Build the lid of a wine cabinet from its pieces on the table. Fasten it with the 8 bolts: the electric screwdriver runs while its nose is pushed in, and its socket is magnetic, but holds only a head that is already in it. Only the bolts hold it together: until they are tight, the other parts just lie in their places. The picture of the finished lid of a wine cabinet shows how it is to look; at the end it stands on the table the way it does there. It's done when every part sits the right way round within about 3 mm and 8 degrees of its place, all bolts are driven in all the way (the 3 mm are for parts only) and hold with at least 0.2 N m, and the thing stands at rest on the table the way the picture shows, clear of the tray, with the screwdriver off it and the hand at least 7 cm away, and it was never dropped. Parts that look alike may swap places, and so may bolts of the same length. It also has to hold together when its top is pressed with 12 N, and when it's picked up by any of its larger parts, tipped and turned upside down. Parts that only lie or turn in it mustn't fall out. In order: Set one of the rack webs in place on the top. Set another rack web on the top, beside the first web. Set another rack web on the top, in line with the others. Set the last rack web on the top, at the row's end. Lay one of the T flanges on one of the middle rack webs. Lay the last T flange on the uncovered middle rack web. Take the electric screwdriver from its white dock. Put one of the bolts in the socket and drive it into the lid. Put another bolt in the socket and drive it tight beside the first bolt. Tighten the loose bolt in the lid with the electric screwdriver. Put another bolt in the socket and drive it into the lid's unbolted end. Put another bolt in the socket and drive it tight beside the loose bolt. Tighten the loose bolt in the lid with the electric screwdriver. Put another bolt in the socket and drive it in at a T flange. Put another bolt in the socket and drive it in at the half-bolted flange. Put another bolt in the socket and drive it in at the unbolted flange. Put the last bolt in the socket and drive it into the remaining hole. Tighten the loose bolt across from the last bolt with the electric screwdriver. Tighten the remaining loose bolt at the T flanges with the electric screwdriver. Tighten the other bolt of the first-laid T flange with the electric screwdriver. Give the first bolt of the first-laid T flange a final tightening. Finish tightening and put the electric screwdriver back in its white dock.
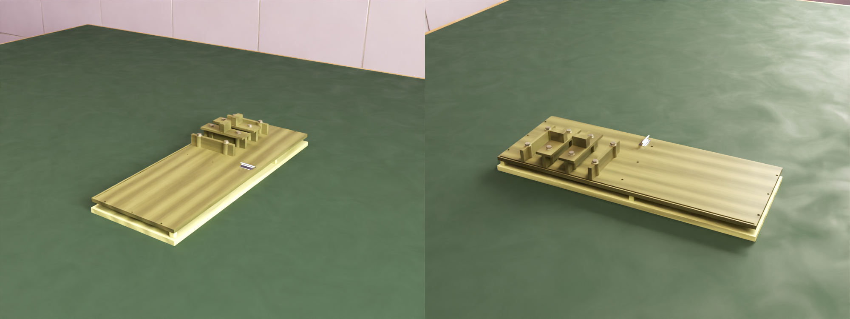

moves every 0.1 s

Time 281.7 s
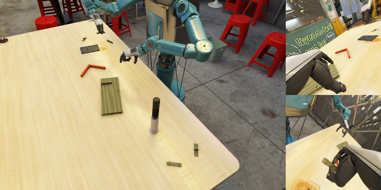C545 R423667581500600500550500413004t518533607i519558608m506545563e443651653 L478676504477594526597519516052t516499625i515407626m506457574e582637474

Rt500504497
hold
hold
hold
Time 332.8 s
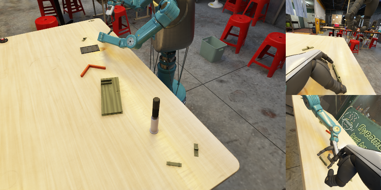C545 R435676643505600495458497409018t517524607i517570608m506544574e493660705 L429705622544571555578500438056t515501625i515405626m506456574e487663542

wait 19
Li500501500
Lt500494500i500507500
Lt500490500i500511500
Lt500490500i500510500
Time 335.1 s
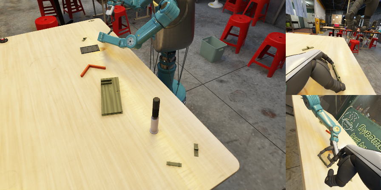C545 R435676643505600495458497409018t517524607i517570608m506544574e493660705 L429705622544571555578500438045t515495625i515413626m506456574e487663542

Lt500501500i500499500
Lt500498500i501503500m500500499
Lt500494500i501507500m500500497
Lt500492500i500509500
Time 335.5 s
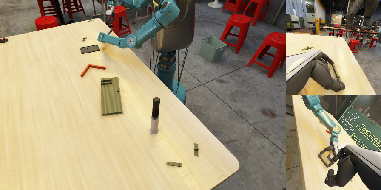C545 R435676643505600495458497409018t517524607i517570608m506544574e493660705 L429705622544571555578500438043t515494625i516415626m506456572e487663542

Lt500491500i500508500m500500497
Li500508500m500500497
Li501508500m500500497
Lt501491500m500500497
Lm500500497
Lm500500497
Lm500500497
Lm500500497
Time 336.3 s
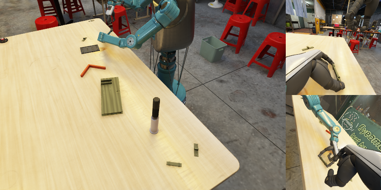C545 R435676643505600495458497409018t517524607i517570608m506544574e493660705 L429705622544571555578500438043t515493625i516415626m506456565e487663542

Lm500499498
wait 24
L500499500
L500494500
L500487499501500499500
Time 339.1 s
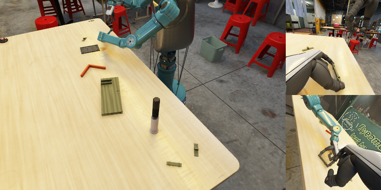C545 R435676643505600495458497409018t517524607i517570608m506544574e493660705 L429704622544571555578500438043t515493625i516415626m506455563e486663542

L500482497502499495500
L499480494504498490500
L499482492505497486500t501491500
L500485490506496484500
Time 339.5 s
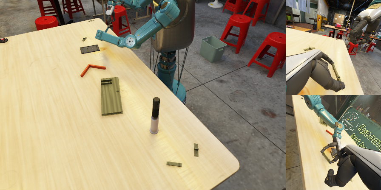C545 R435676643505600495458497409018t517524607i517570608m506544574e493660705 L429696620552560561580492440043t516493625i516415626m506455563e485662540

R497501495500501501500 L500488488506496483500
R494501489500502502500 L500490486506496483500
R488502479500504505500 L500492485506496483500
R483504470500507508500 L501493484506496483500
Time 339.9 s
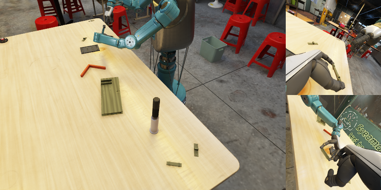C545 R432677637500600494455495411018t517524607i517570608m506544574e491661702 L430691615560541569579477444043t516493625i516415626m506455563e485661538

R480505462501510511500 L501494483506496483500
R478505457501512513500 L500494482506496483500
R477505456500512514500 L500495481506496483500
R477505457500513515500 L500496481506496483500
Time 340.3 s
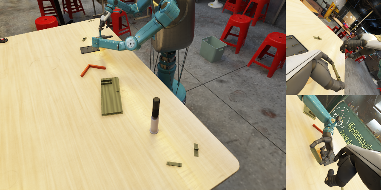C545 R422679620482598497442487419018t517524607i517570608m506544574e487666690 L430688607563519575575463446043t516493625i516415626m506455563e486662535

R478506458500513515500 L501496481506496483500
R478507457501513515500 L502496481506496484500e504502488
R479507460501512513500 L502496479506496484500
R480506462500511512500 L501497478506496483500
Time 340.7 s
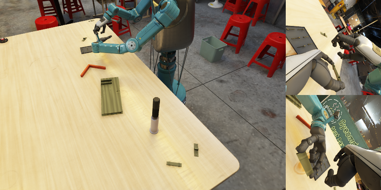C545 R412681603464593503432476430018t517524607i517570608m506544574e486671673 L431685599561498580568450446043t516493625i516415626m506455563e487663531

R482505467500509510500e494500472 L502496478506496483500
R485505472500506508500 L503496478506496483500
R488504479500504506500 L503495478506496483500
R491503484500503504500 L504495477506496483500
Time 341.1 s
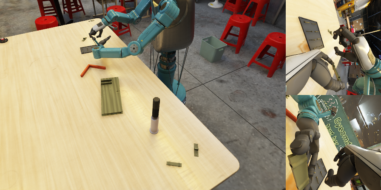C545 R406683592455589506430469436018t517524607i517570608m506544574e484670662 L432683590552477582558439446043t516493625i516415626m506455563e490665526

R495501491 L503495477506496483500
R498500497 L503496476506496483500
L502495476506496484500
L502493476506496485500
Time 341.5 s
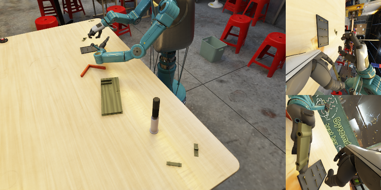C545 R405683591454589506429468437018t517524607i517570608m506544574e484670660 L432680580539459582546432443043t516493625i516415626m506455563e495667521

L502493480505497488500
L502494484503498491500
L501496491502499495500
hold
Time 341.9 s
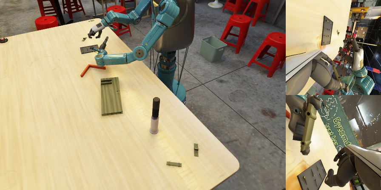C545 R405683591454589506429468437018t517524607i517570608m506544574e484670660 L432677574532451581540429442043t516493625i516415626m506455563e498668517

hold
L500500500
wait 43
Lt500491500
hold
hold
hold
hold
hold
hold
hold
hold
L500494500
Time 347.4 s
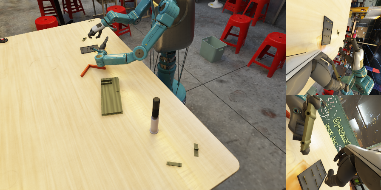C545 R405683591454589506429468437018t517524607i517570608m506544574e484670660 L432677574532451581540429441043t516493625i516415626m506455563e498668517

L500486499499499500500
L501481493496498504500
L502481485491497509500
L503485474488497513500e510489470
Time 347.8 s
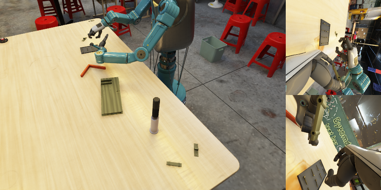C545 R405683591454589506429468437018t517524607i517570608m506544574e484670660 L433671571533458585545428447043t516493625i516415626m506455563e501668511

L504490465487497514500
L504494458486497514500
L505498455486497514500
L506500452487497514500
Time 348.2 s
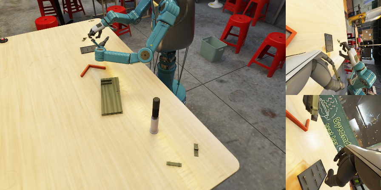C545 R405683591454589506429468437018t517524607i517570608m506544574e484670660 L435669555535483592562430464043t516493625i516415626m506455563e507662498

L507502450487497513500
L507503448487497513500
L506505447487497514500
L506506446487497514500
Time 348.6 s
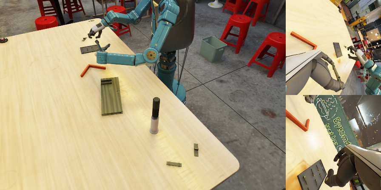C545 R405683591454589506429468437018t517524607i517570608m506544574e484670660 L437671534531508595576439480043t516493625i516415626m506455563e514657488

L507508446486497514500
L507508446486497514500
L507509447487497513500
L507511448487496513500
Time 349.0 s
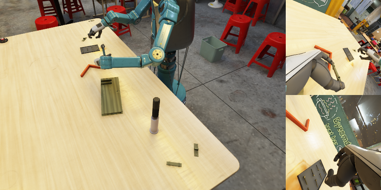C545 R405683591454589506430468437018t517524607i517570608m506544574e484670660 L440676511523531592588452495043t516493625i516415626m506455563e521652482

L507512449487496514500
L507513450486497514500e515491490
L507515452486497513500
L507516454486497513500
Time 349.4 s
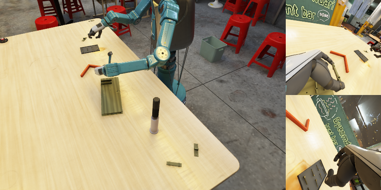C545 R405683591454589506429468437018t517524607i517570608m506544574e484670660 L443682490510552585595471507043t516493625i516415626m506455563e527649478

L507517458486496514500t501491500
L506518465487496514500
L505519472487497513500
L503520482490498510500
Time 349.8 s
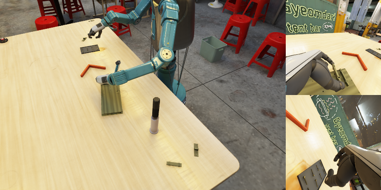C545 R405683591454589506430468437018t517524607i517570608m506544574e484670660 L445690474494568573599492515043t516493625i516415626m506455563e532650477

L502519492493498506500
L501514498496499503500
L500507500
hold
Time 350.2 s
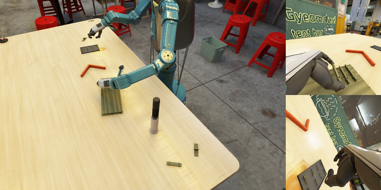C545 R405683591454589506429468437018t517524607i517570608m506544574e484670660 L445696472489572569599499517043t516493625i516415626m506455563e534653479

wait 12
Lt500491500
hold
hold
hold
hold
hold
hold
hold
hold
hold
hold
hold
L500502501
L501507501499499500500
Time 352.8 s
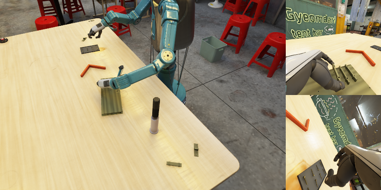C545 R405683591454589506429468437018t517524607i517570608m506544574e484670660 L445696472489572568599499517043t516493625i516415626m506455563e534653479

L501511501
L501510501
L500507501
hold
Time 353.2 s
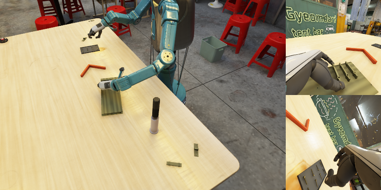C545 R405683591454589506429468437018t517524607i517570608m506544574e484670660 L445700473488572568598499518043t516493625i516415626m506455563e534654480

L500501500
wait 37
L500501500
hold
hold
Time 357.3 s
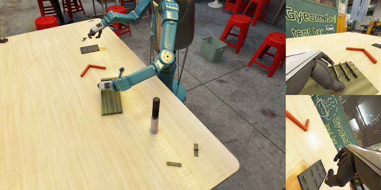C545 R405683591454589506429468437018t517524607i517570608m506544574e484670660 L445701473488573568598499518043t516493625i515415626m506455563e534654480

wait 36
Lt501493500i500507500
Lt500497500i500503500
Lt500501500i500499500
Lt500501500i500499500
Lt500502500i500498500
Lt500502500i500498500
Lt500504500i500496500
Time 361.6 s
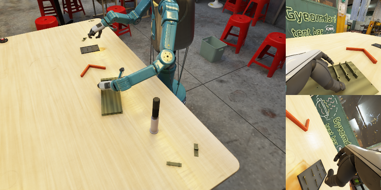C545 R405683591454589506429468437018t517524607i517570608m506544574e484670660 L445701473488573568598499518047t516496625i515412626m506455563e534654480

Li500495500m500501502
Lm500501506
Lm500502507
Lm500500506
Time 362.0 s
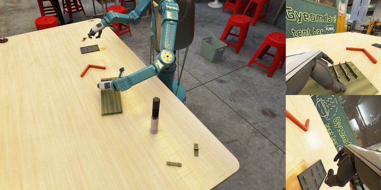C545 R405683591454589506429468437018t517524607i517570608m506544574e484670660 L445701473488573568598499518051t516499625i515408626m506457569e534654480

L500494500i500499500m500500505
L500487500m500499504
L500482500t500501500
L500482501t499501500
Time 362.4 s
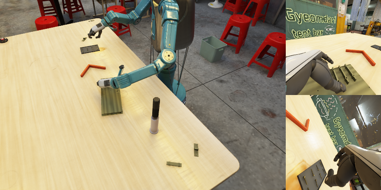C545 R405683591454589506429468437018t517524607i517570608m506544574e484670660 L445695473488573568598499518053t516499625i515407626m506456574e535653479

L500487500
hold
hold
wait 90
Ri500499500
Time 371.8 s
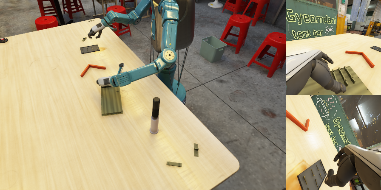C545 R405683591454589506429468437018t517524607i517570608m506544574e484670660 L445693473488573568598499518053t515500625i515407626m506456574e536652478

R500496500t500501499i500498499 L500495500
R500489500t501505498i501494498m500500498e493494503 L499487499
R499478500t501510497i502491496m500500497e485486507 L500476500498500501500
R498467501t501510497i502491497m500500497 L502466502497501503500e514482490
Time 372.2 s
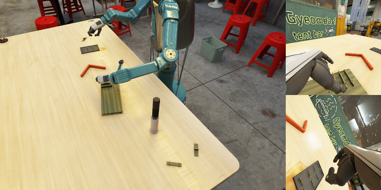C545 R405677591454588506429468437007t518531604i518562605m506544572e481667661 L445686473488574566598501518053t515500625i515407626m506456574e537649477

R499457501t500497501i499504502m500500502e479480502 L505458506495502504500
R500450499500500500500m500500502e474473502 L508454511493502505500
R501448499 L511452514492502505500
R501447499m500500501e476466499 L514451515492502506500
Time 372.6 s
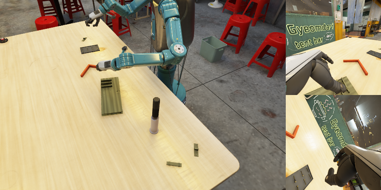C545 R405656591454588506430468437014t517527606i517568608m506544574e471658661 L449667477484579559598509515053t515500625i515407626m506456574e547640472

R502449500e477464501 L515452516493502506500
R501451501 L516453518493502505500
R500457502 L515455517493503504500
R500463500e488475495 L514458515494502504500
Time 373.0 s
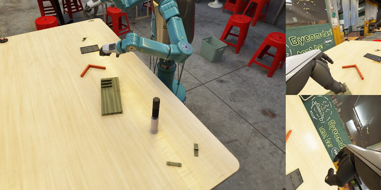C545 R405637591454588506429468437015t517526606i517568608m506544574e463644660 L455648483479584550598518510053t515500625i515407626m506456574e554638472

R500471499e488474501 L511464513496502504500
R499477499 L509469510497502503500
R499486500 L507475508497502502500
R500494500 L505480506498501501500
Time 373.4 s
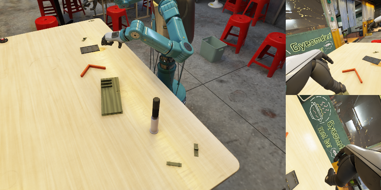C545 R405629591454588507429468437015t517526606i517568608m506544574e460636660 L458636487477586546597522508053t515500625i515407626m506456574e555637472

L503488505499500501500
hold
hold
L500500499
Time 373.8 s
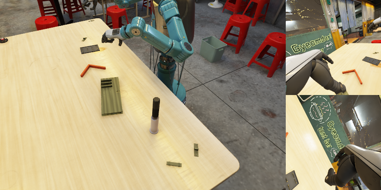C545 R405629591454588506429468437015t517526606i517568608m506544574e460636660 L459634488476586546597523508053t515500625i515407626m506456574e554637472

hold
hold
hold
B500504503
B500510507
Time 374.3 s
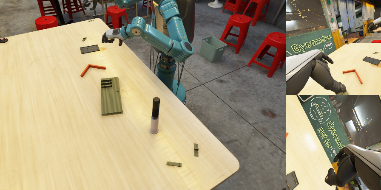C545 R405629589454588506430468437015t517526606i517568608m506544574e460636659 L459633487476586545597523508053t515500625i515407626m506456574e555637471

B501517512
B501523517
B500530521
B500536525
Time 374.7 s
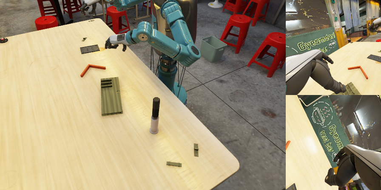C545 R407629570454588503433468433015t517526606i517568608m506544574e458636645 L467633471473586544596523514053t515500625i515407626m506456574e562637462

B500541529
B501546533
B500551537
B500556540
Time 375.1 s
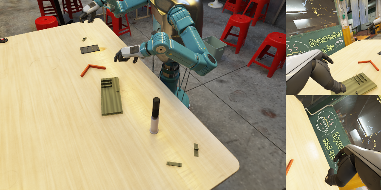C545 R413629533453589499441468426015t517526606i517568608m506544574e456636615 L483634441469586541594523524053t515500625i515407626m506456574e578637443

B500560543
B500563545
B499566547
B499569549
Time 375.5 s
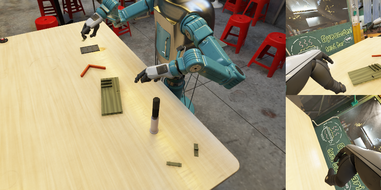C545 R428629486454588492452468419015t517526606i517568608m506544574e459636573 L510633404463586536590523537053t515500625i515407626m506456574e603637420

B499570551
L500500500 B499571551
B499572551
B499573552
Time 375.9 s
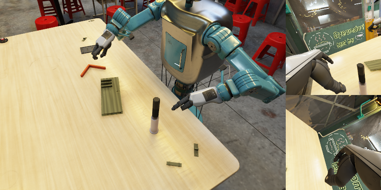C545 R452629436456588485465468412015t517526606i517568608m506544574e469636527 L546633368458586530583523550053t515500625i515407626m506456574e635637399

B499572552
B499570550
B500568549
B500566547
